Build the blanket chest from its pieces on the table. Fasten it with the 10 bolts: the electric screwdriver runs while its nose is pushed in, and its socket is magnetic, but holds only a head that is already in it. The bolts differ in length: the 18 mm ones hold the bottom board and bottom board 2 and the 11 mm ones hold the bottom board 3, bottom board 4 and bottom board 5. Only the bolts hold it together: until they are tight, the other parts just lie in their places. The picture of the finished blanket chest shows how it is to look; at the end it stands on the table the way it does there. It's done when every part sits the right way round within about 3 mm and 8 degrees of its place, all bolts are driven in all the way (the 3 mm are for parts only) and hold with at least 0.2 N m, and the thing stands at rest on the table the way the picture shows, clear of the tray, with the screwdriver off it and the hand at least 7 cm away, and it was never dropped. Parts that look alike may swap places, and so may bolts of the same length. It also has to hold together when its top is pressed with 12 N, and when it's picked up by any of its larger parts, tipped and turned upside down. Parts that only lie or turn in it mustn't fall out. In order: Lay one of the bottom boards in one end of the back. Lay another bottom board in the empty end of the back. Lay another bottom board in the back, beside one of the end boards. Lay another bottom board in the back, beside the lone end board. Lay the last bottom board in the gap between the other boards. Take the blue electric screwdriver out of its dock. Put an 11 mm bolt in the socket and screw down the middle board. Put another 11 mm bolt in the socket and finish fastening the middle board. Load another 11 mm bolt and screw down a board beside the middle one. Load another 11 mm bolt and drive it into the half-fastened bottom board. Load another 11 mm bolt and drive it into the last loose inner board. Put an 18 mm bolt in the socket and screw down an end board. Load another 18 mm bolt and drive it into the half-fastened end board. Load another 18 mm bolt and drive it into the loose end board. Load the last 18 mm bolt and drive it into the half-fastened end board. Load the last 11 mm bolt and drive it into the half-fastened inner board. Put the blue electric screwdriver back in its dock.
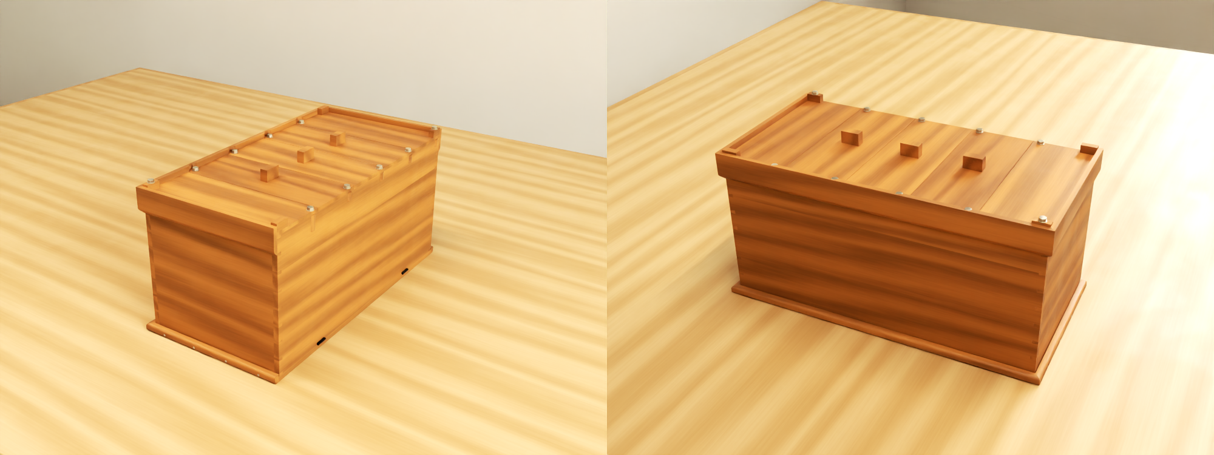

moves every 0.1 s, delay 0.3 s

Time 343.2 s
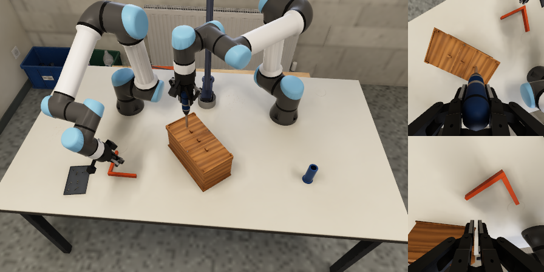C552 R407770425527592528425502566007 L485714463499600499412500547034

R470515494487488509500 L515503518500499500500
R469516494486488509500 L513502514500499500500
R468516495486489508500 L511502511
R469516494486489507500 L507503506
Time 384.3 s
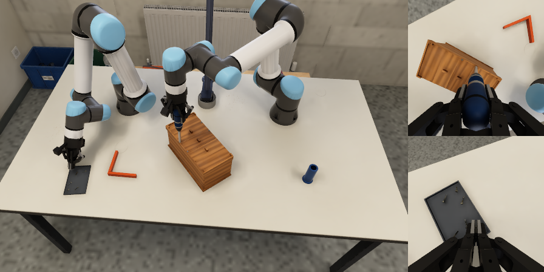C552 R350791433477586456412500547002 L475726448499600499411500545034

R526490509508507495500
R529489509509508494500
R533489509510509493500
R535488510510509492500
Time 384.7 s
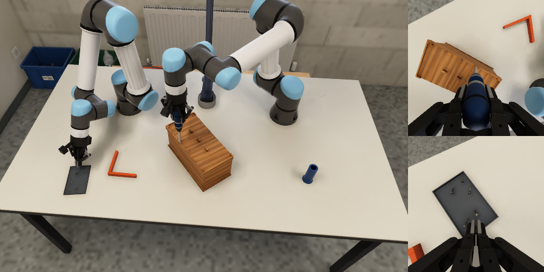C552 R360788436478591466417501555002 L474726448499600499411500545034

R536486512510509491500
R537487513510509490500
R538488511509509490500
R539488510509510490500 L501504500
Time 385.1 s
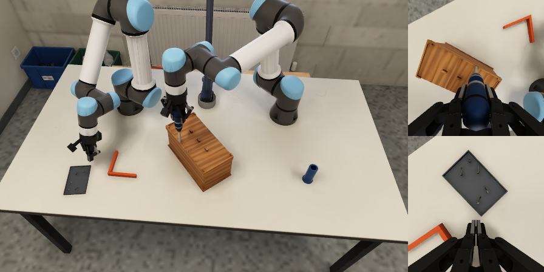C552 R373784440484597480424501565002 L474726448499600499411500545034

R539487511509510490500
R538487511508509489500
R536488512507509489500 L500504500
R536488511507510489500
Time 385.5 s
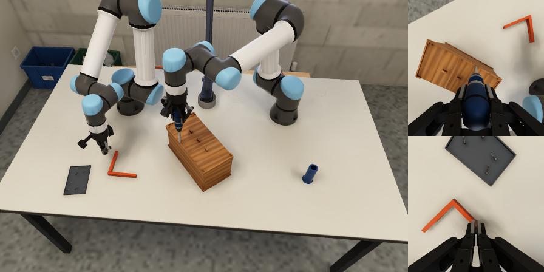C552 R392778446496600496436501577002 L475726448499600499411499545034

R537487509507510488500 L500504500
R538487508507509488500
R537487509507509488500 L500504500
R536488511506510487500
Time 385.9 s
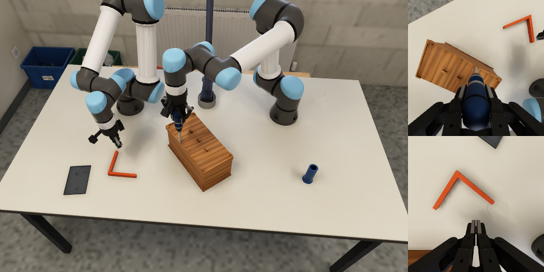C552 R408773452512599506447501585002 L475726448499600499411500545034

R535489512505510487500
R535489513505510487500
R536489512505510487500
R536489510504509487500 L500504500
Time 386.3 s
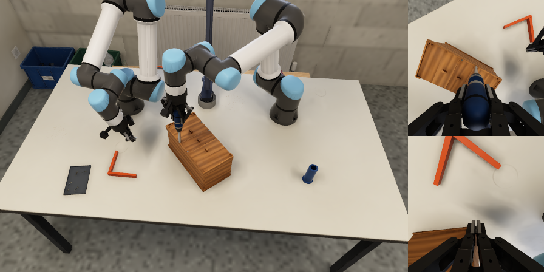C552 R423767457529595511460501592002 L474727448499600499411500545034

R537489510503509487500
R537488510502510486500 L500504500
R538487510502510486500
R537488509502510486500
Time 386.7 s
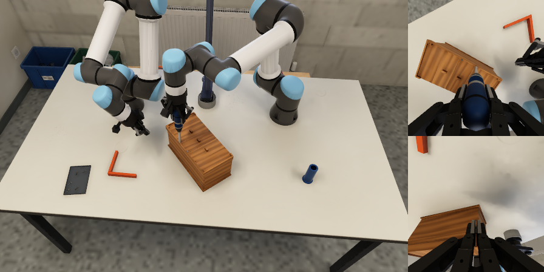C552 R439763462547588512474501596002 L474727448499600499411500545034

R536490509502510487500
R535493510501510487500 L500504501
R533496509500509487500
R530498508499508488500
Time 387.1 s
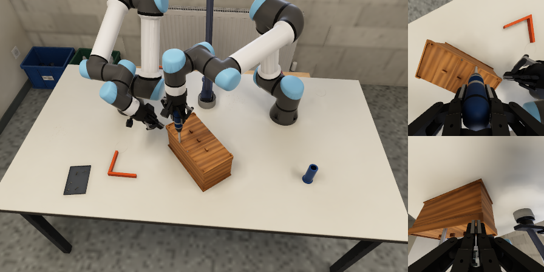C552 R455758467563577507488500599002 L474727448499600499411500545034

R526499506499507490500
R521502504499506492500 L501504500
R514507502499504494500
R508510500499503496500
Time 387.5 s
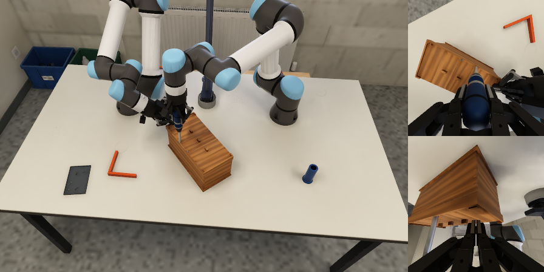C552 R468757472575566500500501600002 L474727448499600499411500545034

R503509499
R500506500 L500504500500500499500
R500504500
R500503500 L500505500
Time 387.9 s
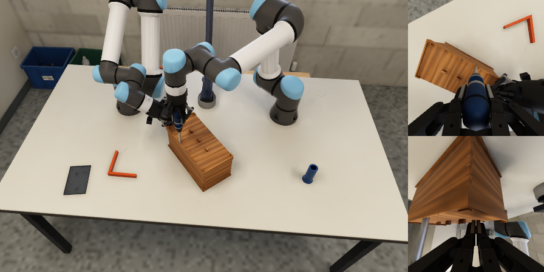C552 R472760472579562496504501600002 L475727448499600499410500544034

R500503500 L500507500
R500503500 L500508501
hold
hold
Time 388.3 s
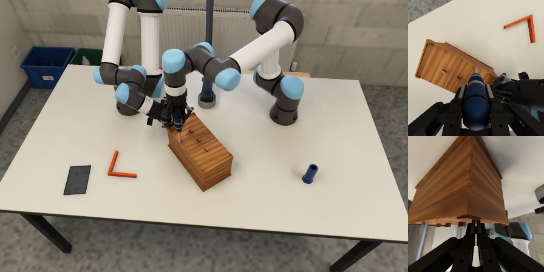C552 R472761472579561495504502600002 L474727448499600499410500544034

hold
R500503500
hold
hold
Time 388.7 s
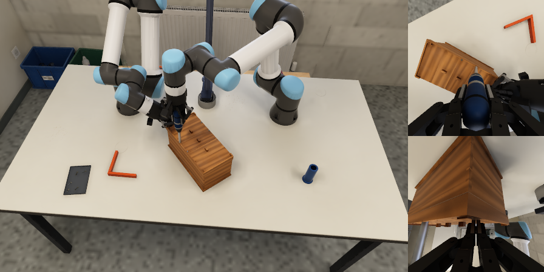C552 R472761472579561496504502600002 L474727448500600499410500544034

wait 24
L500506500
L500501500
L500495501
L501486501
R500501500 L501480500
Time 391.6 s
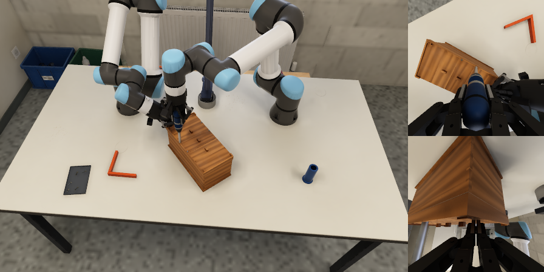C552 R472761472579561496504502600002 L474727448500600499410500544034

R500496501 L500480499
R499490498500499501500 L499489500
R496484489500496501500
R492483480500493501500 L500498500
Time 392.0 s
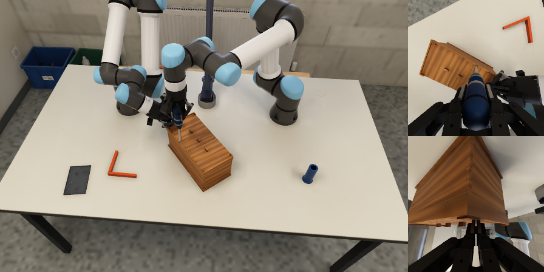C552 R472761472579561496505502600002 L475720448500600499410500545034

R489488472501491501500
R487493466501490502500 L500498500
R486495464500489502500 L498495498500501501500
R485495465499489502500 L495490495500502501500
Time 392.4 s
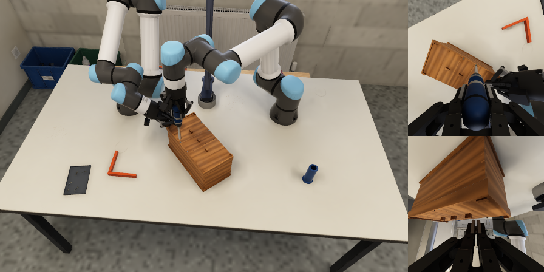C552 R469754465578563502496502600002 L474720448500600499410500545034

R485494465500489502500 L491485492500503500500
R485493465500489502500 L488480489500504500500
R486495466500489502500 L483476484500505500500
R489497470499491502500 L481474482500506500500
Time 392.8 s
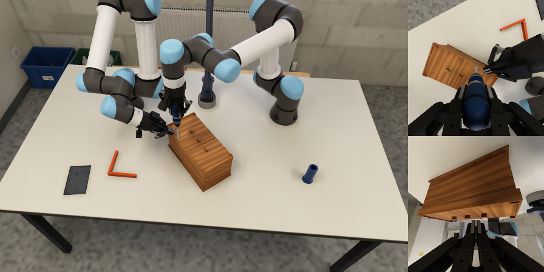C552 R464752451575565513482502598002 L473717447499600499411500546034

R493498478500493501500 L483476484500506500500
R496498487500496501500 L488480489500504500500
L492487493500503500500
L495493496
